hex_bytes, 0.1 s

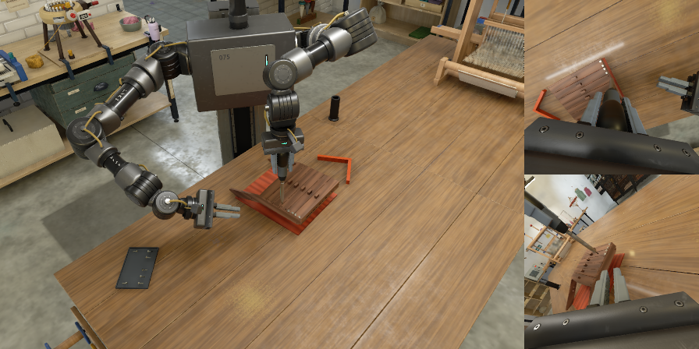R -104 882 826, 93 33 15, -4 51 -86, 9. L 39 753 879, 0 100 0, -98 0 -17, 35. Base. Camera 1008, -2 66 75, 100 3 0

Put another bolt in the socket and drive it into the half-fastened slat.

7D184D76F7677779ACE9A7EF7E1811800800800C6A800800800
